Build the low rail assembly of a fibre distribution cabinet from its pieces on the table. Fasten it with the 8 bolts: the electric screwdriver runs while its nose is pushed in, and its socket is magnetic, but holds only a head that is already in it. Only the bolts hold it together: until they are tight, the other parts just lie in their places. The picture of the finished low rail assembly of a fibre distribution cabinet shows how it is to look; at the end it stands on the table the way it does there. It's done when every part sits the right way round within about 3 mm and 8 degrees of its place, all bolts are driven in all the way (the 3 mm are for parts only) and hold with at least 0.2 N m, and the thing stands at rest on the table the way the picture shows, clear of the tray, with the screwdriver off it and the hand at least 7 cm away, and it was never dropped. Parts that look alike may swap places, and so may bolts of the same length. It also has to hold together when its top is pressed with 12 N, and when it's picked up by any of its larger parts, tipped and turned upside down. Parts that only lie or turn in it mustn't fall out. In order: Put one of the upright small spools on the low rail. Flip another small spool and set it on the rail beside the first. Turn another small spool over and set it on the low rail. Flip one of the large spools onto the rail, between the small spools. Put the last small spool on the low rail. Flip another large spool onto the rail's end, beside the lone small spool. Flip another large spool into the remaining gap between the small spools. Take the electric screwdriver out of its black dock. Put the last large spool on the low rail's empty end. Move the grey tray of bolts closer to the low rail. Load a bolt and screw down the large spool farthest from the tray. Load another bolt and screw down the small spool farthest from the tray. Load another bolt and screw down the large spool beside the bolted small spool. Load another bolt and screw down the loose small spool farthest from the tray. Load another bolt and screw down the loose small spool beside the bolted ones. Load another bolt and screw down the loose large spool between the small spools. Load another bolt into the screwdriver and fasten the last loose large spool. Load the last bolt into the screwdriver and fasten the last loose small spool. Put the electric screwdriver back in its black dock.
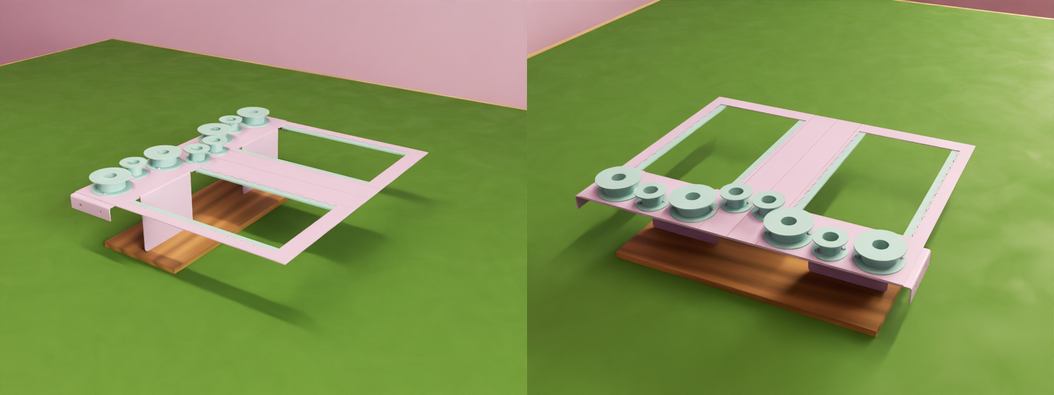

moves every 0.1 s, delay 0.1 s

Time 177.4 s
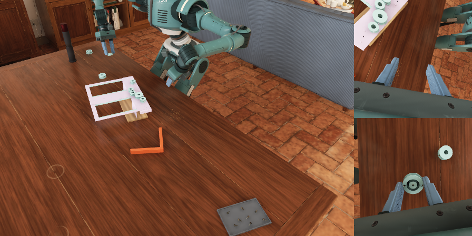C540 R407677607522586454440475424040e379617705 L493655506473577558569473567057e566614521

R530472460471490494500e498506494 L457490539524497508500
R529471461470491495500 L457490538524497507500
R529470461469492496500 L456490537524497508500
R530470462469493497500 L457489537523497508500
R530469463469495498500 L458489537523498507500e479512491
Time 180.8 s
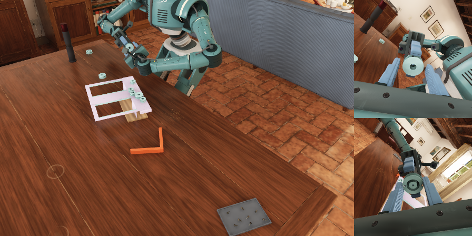C540 R442645560543500410450417476040e387657677 L442644561457499590576445535048e540630512

hold
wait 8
R500500500500500500515
R500500499
hold
hold
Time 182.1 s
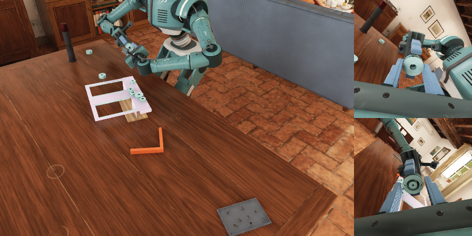C540 R442645560543500410450417476051e387657677 L442644561457499590576445535040e540630512

R499500501
R497500505
R495500510 L500500499
R491500519 L502500496
R486501526501500501500 L503500491499500499500
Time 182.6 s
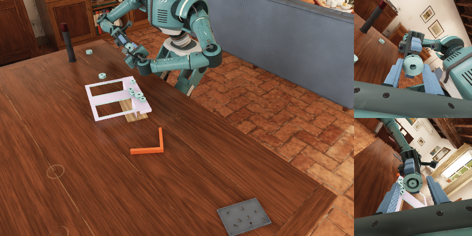C540 R441645562543500410450417476055e386656679 L442644561457499590576445535040e540630512

R480505532508500504500 L504503488495500499500
R476509533515499506500 L503506487490500498500
R476509530517500507500 L501510491486500497500
R476507527517501507500e490434521 L499512495483501497500
R477507526518500507500e497444520 L497512497481501497500
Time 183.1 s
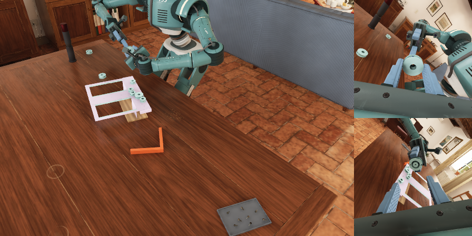C540 R431648578543518411456419462055e378631695 L444647555457512590574448542040e541627512

R472508531520501508500 L497514496478502496500
R469511537523500509500 L497516495474503494500
R466512543525500510500 L497518494472503494500
R464511545526500511500 L498518493471504493500
R463510545527501512500 L499519492471505493500e482480496
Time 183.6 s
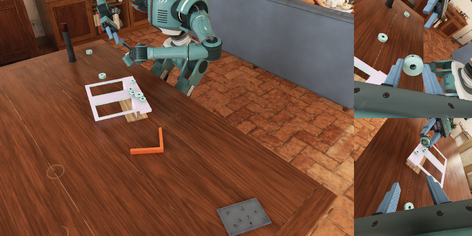C540 R416653596536556425466433434055e382613710 L442655553464551578573464558040e537621510

R462510545527501512500 L498518492471506492500
R460510546527502512500 L498517492471506492500
R459510547527502512500 L498516491471507491500
R459510547527502512500 L499515490472507490500
R459509546527502512500 L499515489473507490500
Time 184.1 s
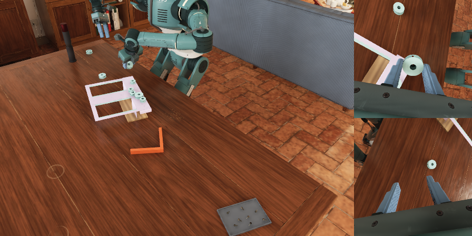C540 R397658620520589460475465410055e387609718 L441664550480588543577486563040e525612508

R461508544526502512500 L499515490474508490500
R464506540523502512500 L499515491476507490500e463486506
R475504527516502509500 L500515494483505492500
R488502511 L501515497492502496500
L501511499
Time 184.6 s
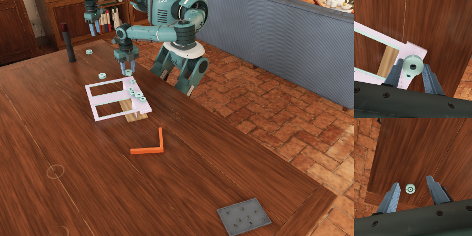C540 R379662642502600498475499403055e386609717 L441673545500600503583499556040e508605510

hold
hold
hold
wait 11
L500501500
L501504500
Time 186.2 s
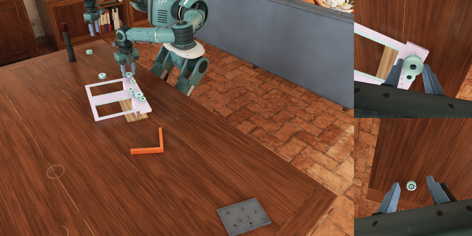C540 R378662642501600500475500403055e386609717 L441676545501600502583499556040e507606511

L501508501
L500509501
L500509501
L500506500
L500503500
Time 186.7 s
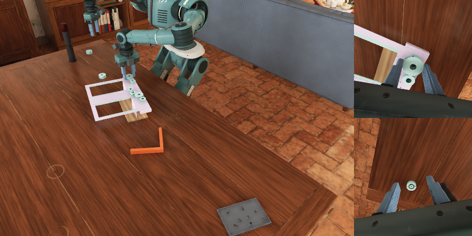C540 R378662642501600500475500403055e386609717 L441679545501600502583499556040e507608511

L499502500
hold
L500502499
hold
hold
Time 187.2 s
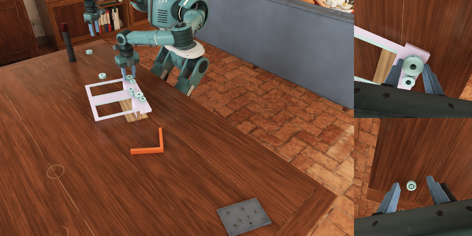C540 R378662642500600500475500403055e386609717 L441680545501600502583499556040e506609511

L499501500
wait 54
L499501500500500501508
R498503502499504500500
R496508504498510500500 L500500500
R492515509497520499500 L500493500
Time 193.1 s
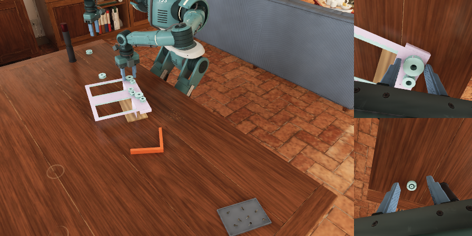C540 R378663642500600499471499404055e386609717 L441681545500600502583499556048e507609511

R488522513495529499500 L501486499
R485529518493538498500 L505477496
R484534521491545497500 L510470492
R483536523491548495500 L522475483
R484536523491547494500 L534486475
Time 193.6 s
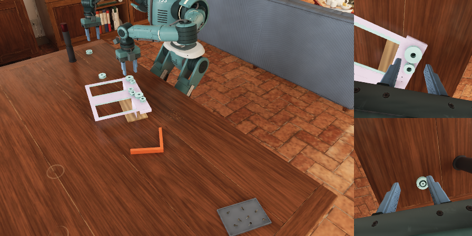C540 R371677651500599487419492442055e394613727 L444670542500600502583500556048e511605510

R485532521491543493500 L541494468e552499498
R486526518492536494500e514504512 L543496465500500499500
R489519513495526495500 L542496464e552503505
R495513508497516496500e505504504 L541497465
R498505503498508498500 L542496466e547504512
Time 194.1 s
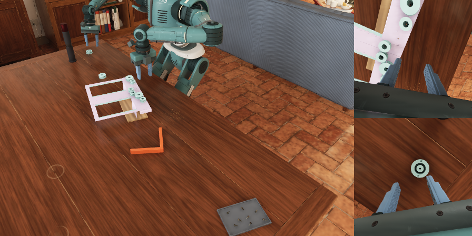C540 R364690660499597474400500504055e402614734 L465666525500600502583499556048e537606510

L543498468
L542495467
L542497465
L542497465e533506517
R500501500e500500500 L541497467
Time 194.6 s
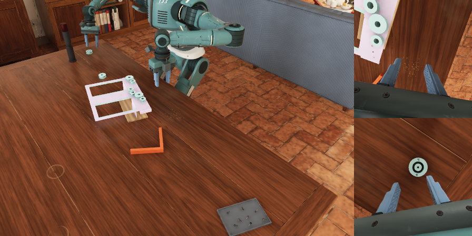C540 R364692660499596473400501508055e403614735 L488665506500600502583499556048e560610517

L541498469e525506517
Re501503501 L540498470
L539497469e518504514
Re501502501 L540497467
L541496466
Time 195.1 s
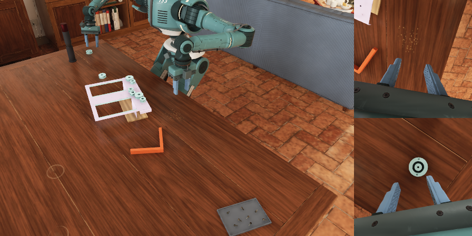C540 R364692660499596473400501508055e403614735 L509663489500600501583499556048e573614526

L541498468
L539497471
L535497474
R500500500 L522498483
L508499494
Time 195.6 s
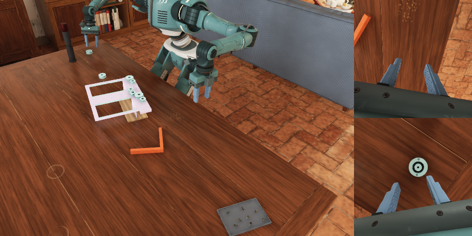C540 R364692660499596473400501508055e403614735 L529662473500600501583500556048e578615529

hold
hold
L500500500
hold
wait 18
R500497499501496501500
